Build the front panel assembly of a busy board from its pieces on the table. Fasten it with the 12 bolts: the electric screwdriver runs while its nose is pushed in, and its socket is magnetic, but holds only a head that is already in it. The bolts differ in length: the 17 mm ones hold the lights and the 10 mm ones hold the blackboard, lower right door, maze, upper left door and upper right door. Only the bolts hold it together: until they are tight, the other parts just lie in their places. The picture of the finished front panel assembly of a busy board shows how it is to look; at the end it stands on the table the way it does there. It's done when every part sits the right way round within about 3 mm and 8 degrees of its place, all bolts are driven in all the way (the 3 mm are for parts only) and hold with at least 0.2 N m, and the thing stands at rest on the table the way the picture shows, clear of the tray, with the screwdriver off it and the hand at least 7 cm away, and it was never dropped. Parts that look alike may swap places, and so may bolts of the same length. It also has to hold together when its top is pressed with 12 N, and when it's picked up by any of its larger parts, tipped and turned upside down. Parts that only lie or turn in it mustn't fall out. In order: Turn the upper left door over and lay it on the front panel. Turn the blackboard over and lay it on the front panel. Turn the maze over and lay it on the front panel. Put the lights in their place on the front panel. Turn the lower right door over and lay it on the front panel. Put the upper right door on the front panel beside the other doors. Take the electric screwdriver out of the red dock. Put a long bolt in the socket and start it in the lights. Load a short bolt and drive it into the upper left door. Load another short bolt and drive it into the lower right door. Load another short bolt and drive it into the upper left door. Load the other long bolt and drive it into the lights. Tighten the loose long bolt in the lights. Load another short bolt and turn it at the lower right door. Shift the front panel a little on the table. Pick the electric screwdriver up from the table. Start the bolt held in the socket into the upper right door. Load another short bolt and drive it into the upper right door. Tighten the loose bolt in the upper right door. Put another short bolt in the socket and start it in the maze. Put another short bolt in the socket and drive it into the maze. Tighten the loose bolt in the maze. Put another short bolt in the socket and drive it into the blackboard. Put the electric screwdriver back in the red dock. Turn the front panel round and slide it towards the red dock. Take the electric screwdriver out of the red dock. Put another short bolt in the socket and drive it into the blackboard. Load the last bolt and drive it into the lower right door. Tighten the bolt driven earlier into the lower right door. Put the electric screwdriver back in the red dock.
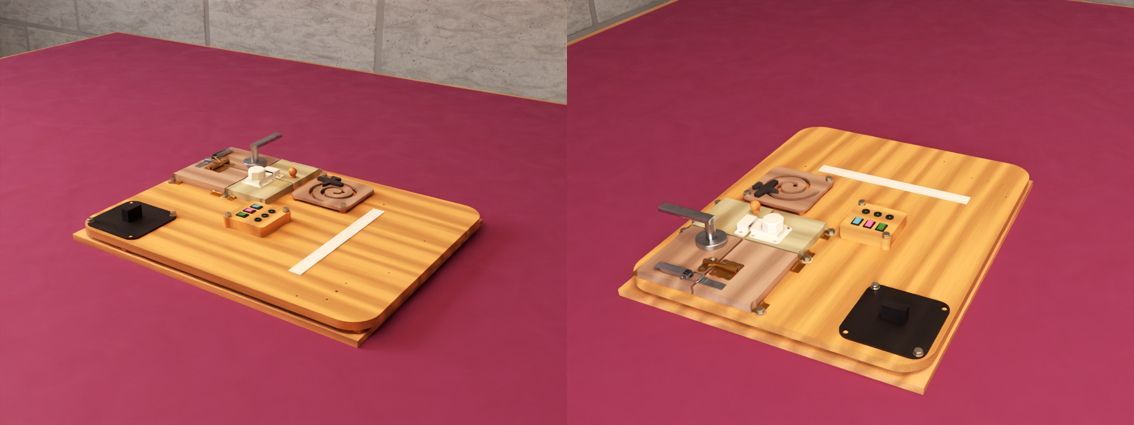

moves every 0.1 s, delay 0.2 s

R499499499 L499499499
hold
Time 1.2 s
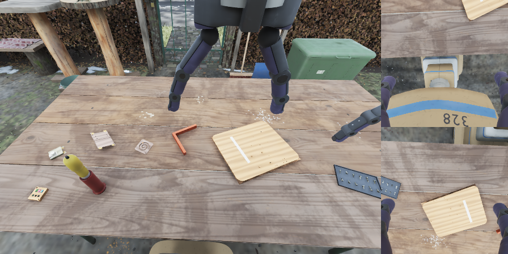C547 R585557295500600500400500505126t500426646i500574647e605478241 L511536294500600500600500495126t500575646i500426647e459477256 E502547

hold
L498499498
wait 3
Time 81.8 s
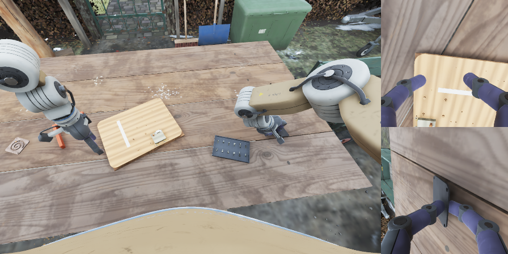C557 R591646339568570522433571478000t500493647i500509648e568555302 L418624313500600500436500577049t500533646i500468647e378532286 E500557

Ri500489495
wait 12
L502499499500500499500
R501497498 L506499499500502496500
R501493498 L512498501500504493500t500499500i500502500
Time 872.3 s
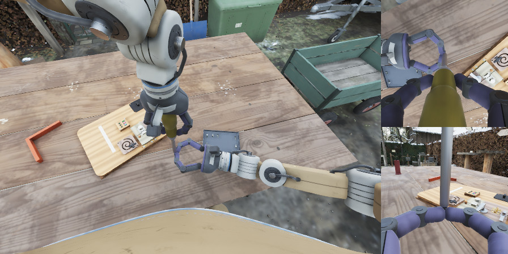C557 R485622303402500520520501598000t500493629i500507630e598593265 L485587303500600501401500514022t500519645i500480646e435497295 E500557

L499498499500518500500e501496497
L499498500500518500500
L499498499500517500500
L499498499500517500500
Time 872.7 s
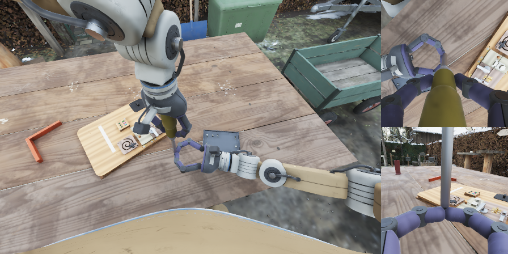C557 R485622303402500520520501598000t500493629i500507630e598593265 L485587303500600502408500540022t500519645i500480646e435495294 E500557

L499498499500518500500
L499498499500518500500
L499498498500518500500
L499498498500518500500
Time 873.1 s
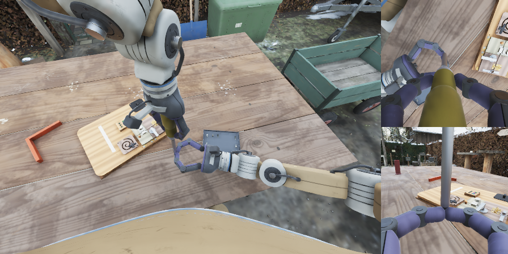C557 R485622303402500520520501598000t500493629i500507630e598593265 L485587303501600501422500562022t500519645i500480646e434495293 E500557

hold
L499498499501495500500
L500498499500485500500e501500500
L500498499500482500500
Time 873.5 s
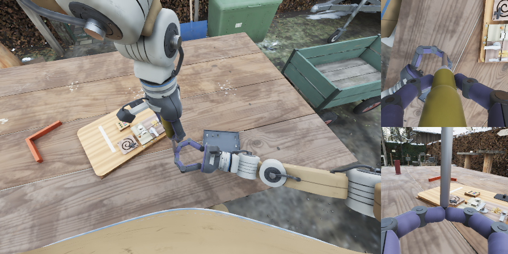C557 R485622303402500520520501598000t500493629i500507630e598593265 L485587303501600501438500578022t500519645i500480646e434494293 E500557

L500498499500482500500
L499498499500482500500
L499498499500482500500
L499498499500482499500
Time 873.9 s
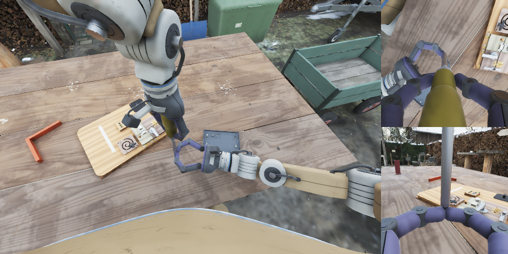C557 R485622303402500520520501598000t500493629i500507630e598593265 L486587303501600501423500564022t500519645i500480646e435494293 E500557

L499499499500482500500
L499499498500482500500
L499498498500483500500
L499498498501483500500
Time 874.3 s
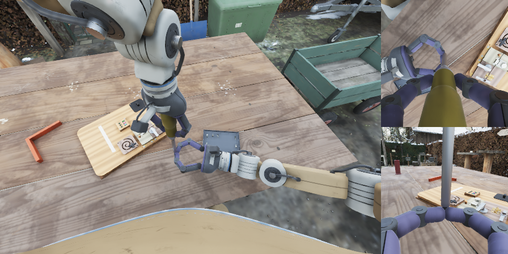C557 R485622303402500520520501598000t500493629i500507630e598593265 L485587303500600501407500537022t500519645i500480646e435496294 E500557

L500498498501482500500e502500500
L500498498500482500500
L500498499500483500500
L499498499500483500500
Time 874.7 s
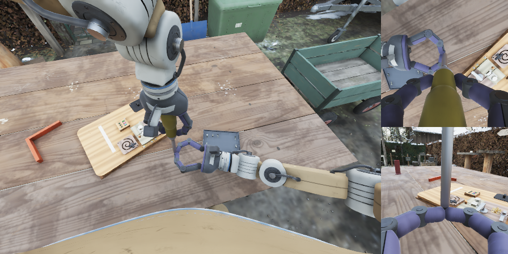C557 R485622303402500520520501598000t500493629i500507630e598593265 L485587303500600502401500515022t500519645i500480646e435497295 E500557

L499498499500482500500
L500498499500482500500
L500498499500483500500
L499498499500483500500
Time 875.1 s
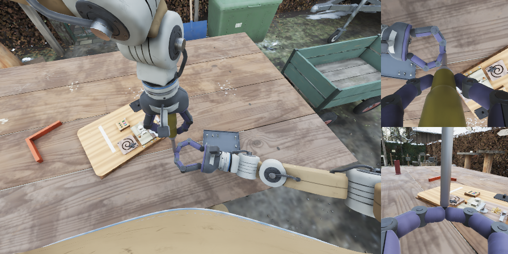C557 R485622303402500520520501598000t500493629i500507630e598593265 L485587303499600502401499485022t500519645i500480646e435498295 E500557

L499498499500486500500
L499498499500493500500
hold
L499498498
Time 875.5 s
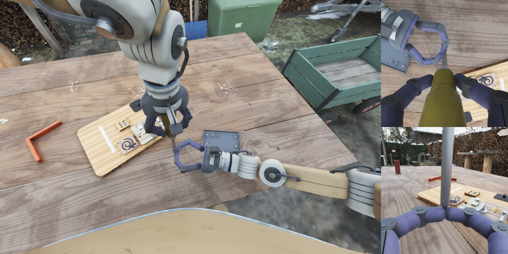C557 R485622303402500520520501598000t500493629i500507630e598593265 L486587303499600501408499462022t500519645i500480646e435499296 E500557

L499497498
hold
L499497499
hold
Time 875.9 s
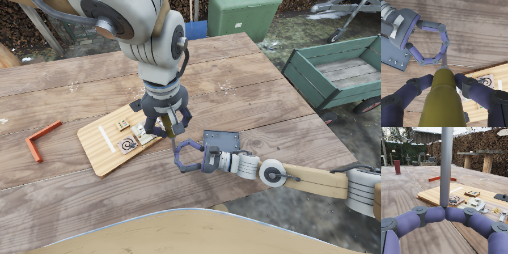C557 R485622303402500520520501598000t500493629i500507630e598593265 L485587303498600501408499460022t500519645i500480646e435499296 E500557

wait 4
Li500544473
L499497499
L499496499
L499495499500502500500
L500495499500506500500e500495497
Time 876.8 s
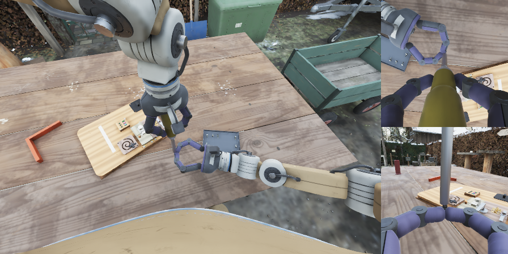C557 R485622303402500520520501598000t500493629i500507630e598593265 L485586303498600501408499460022t500519645i500480646e435499296 E500557

L500495501500512500500
L500495502500518500500
L500496502500524499500
L500498502500527499500
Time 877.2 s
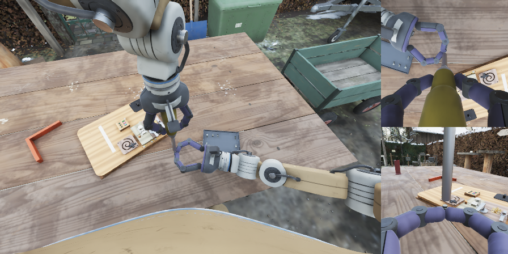C557 R485622303402500520520501598000t500493629i500507630e598593265 L486585303499600501404499472022t500519645i500480646e435497295 E500557

L499499502500525500500
L499499502500521500500
L500499501501514500500
L500499500501508500500
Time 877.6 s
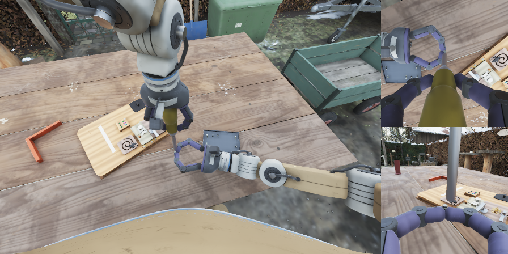C557 R485622303402500520520501598000t500493629i500507630e598593265 L486585305500600501400500509022t500519645i500480646e435496294 E500557

hold
hold
hold
hold
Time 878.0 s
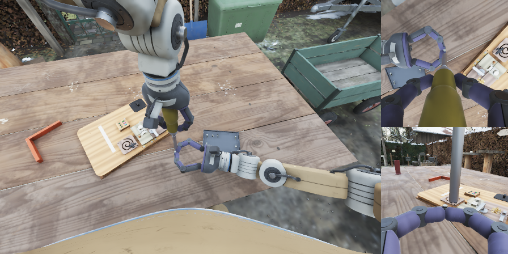C557 R485622303402500520520501598000t500493629i500507630e598593265 L486585305500600502402500520022t500519645i500480646e435496294 E500557

hold
L499498499
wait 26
L499498498500497500500e500498499
L499499496500491500500
L498500495500486500500
L498500494500484499500
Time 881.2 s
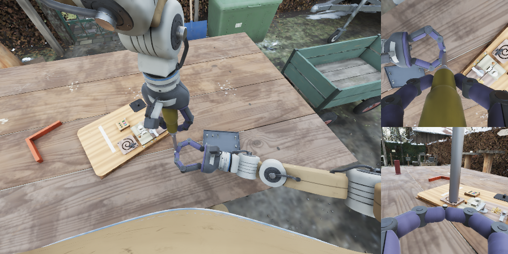C557 R485622303402500520520501598000t500493629i500507630e598593265 L486585305500600502401499516022t500519645i500480646e435496294 E500557

L498500495500483500500
L498500496500484500500
L499500497500484500500
L499499498500484500500
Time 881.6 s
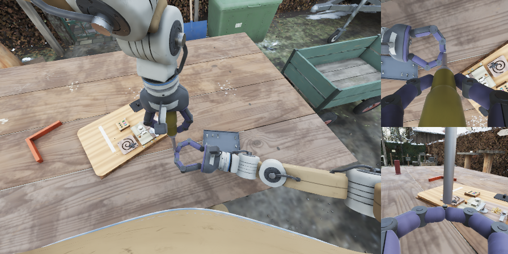C557 R485622303402500520520501598000t500493629i500507630e598593265 L486586304499600502400500495022t500519645i500480646e435497295 E500557

L500499499500484500500
L500498498500484500500
L500498498500487500500e501500500
hold
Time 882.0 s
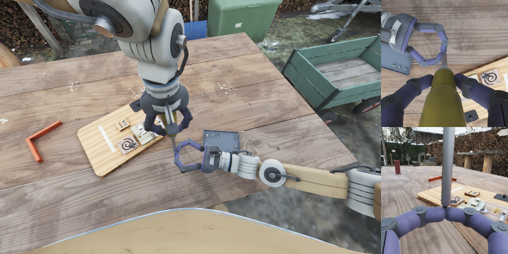C557 R485622303402500520520501598000t500493629i500507630e598593265 L486586303499600501405499468022t500519645i500480646e435499296 E500557

L499498498
L498498498
L498498499
L498499500
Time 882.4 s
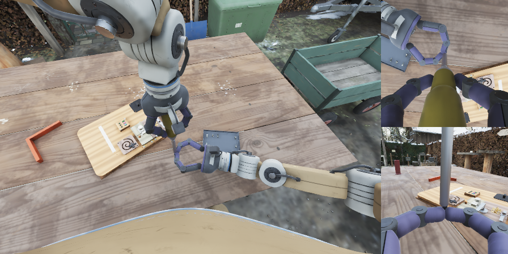C557 R485622303402500520520501598000t500493629i500507630e598593265 L486586303499600501408499460022t500519645i500480646e436499296 E500557

L499499500
hold
L500498499
L500498498
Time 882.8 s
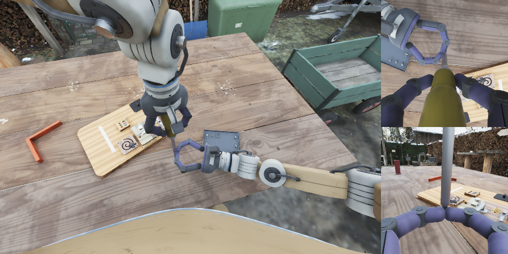C557 R485622303402500520520501598000t500493629i500507630e598593265 L485587303499600501408499461022t500519645i500480646e435499296 E500557

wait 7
L499498499
hold
L500498499
hold
L499499498
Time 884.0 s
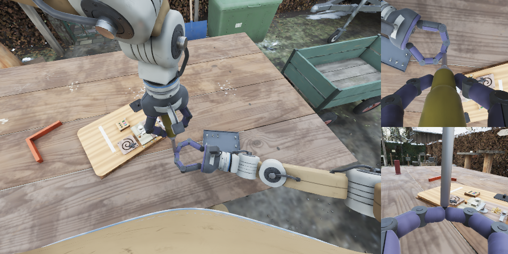C557 R485622303402500520520501598000t500493629i500507630e598593265 L486587303499600501408499461022t500519645i500480646e435499296 E500557

hold
hold
L498498499500499500500
hold
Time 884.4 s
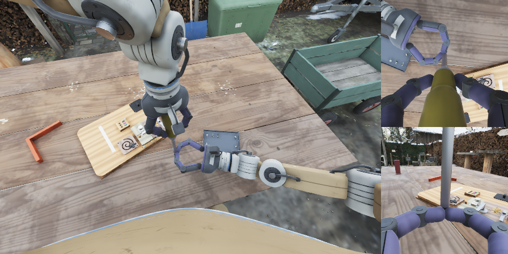C557 R485622303402500520520501598000t500493629i500507630e598593265 L486587303499600501408499461022t500519645i500480646e436499296 E500557

hold
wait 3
L499498499500502500500
L499499499500508500500
L499499498500514500500
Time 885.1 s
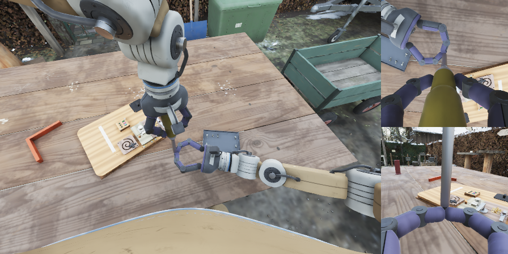C557 R485622303402500520520501598000t500493629i500507630e598593265 L485587303499600501408499460022t500519645i500480646e435499296 E500557

L499498498500517500500
L499498499500518500500
L499498499500518500500
L499498499500518500500
